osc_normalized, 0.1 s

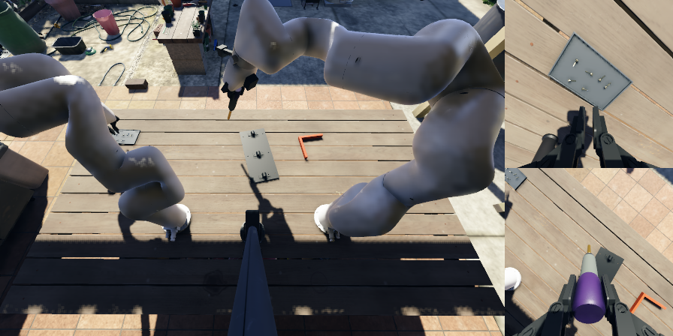R 432 60 356, 25 27 -93, 66 -75 -3, 34. L 470 687 99, -1 0 -100, 57 -82 -1, 10. Camera -97 0 788, 46 0 -89, 0 -100 0

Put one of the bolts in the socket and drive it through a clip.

[0.000, 0.000, 0.000, 0.000, 0.000, 0.000, 1.00, 0.025, 0.062, -0.016, -0.013, 0.014, -0.159, 0.77]
